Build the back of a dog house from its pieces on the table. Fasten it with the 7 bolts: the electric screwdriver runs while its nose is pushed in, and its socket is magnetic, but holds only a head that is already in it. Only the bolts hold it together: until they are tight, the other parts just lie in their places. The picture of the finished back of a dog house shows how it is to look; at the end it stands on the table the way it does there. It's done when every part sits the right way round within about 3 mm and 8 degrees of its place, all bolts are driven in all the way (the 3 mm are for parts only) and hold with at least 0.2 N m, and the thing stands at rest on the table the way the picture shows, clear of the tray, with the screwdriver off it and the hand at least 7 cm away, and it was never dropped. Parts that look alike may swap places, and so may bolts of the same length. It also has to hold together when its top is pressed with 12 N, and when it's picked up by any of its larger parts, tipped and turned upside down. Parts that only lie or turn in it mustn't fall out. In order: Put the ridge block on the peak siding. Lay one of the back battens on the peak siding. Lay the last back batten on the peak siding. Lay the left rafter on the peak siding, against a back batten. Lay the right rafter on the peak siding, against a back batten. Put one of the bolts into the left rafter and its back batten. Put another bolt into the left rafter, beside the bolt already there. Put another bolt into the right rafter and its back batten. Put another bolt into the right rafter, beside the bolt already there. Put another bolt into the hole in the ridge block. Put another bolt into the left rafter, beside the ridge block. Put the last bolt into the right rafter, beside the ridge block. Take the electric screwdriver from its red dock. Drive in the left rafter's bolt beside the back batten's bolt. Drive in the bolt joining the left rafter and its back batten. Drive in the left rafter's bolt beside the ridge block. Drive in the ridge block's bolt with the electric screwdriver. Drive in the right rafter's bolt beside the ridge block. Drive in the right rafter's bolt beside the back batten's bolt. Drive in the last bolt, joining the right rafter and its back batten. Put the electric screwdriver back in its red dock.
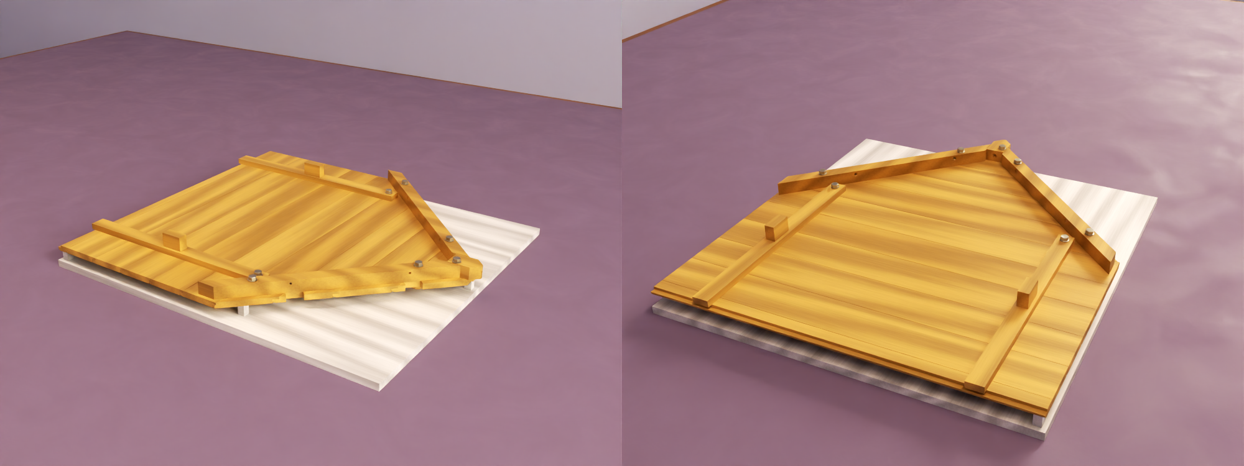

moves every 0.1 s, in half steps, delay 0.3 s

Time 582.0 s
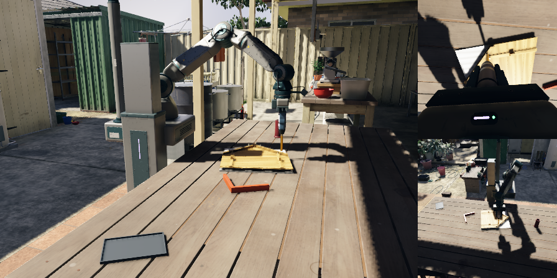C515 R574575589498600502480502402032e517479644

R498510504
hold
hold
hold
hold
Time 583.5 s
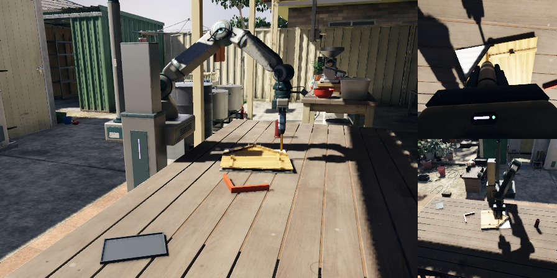C515 R574575589498600502480502402032e516477641

hold
hold
R498512504
hold
hold
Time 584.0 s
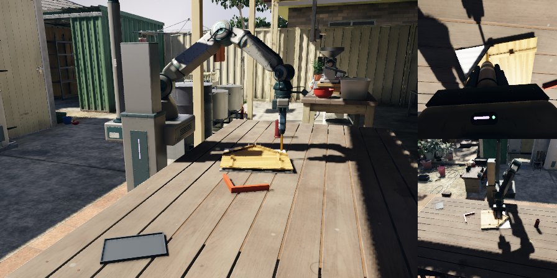C515 R574575589498600502480502402032e516477641

R498512504
hold
R496510502
hold
R498512500
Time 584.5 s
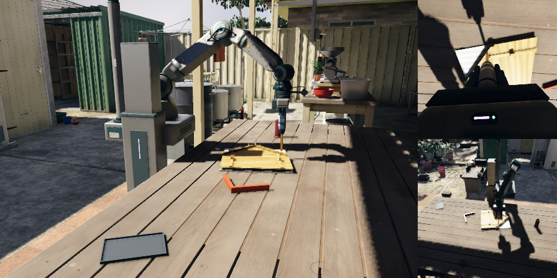C515 R574575589498600502480502402032e516477641

hold
hold
hold
R498510502
hold
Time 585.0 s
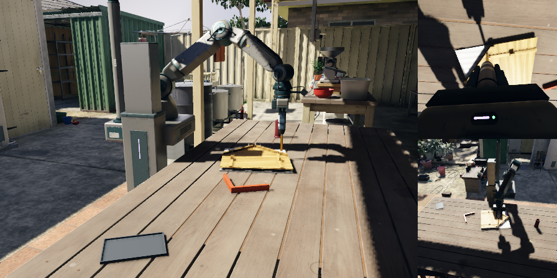C515 R574576588499600502480502402032e516477641

hold
R498512504
hold
hold
hold
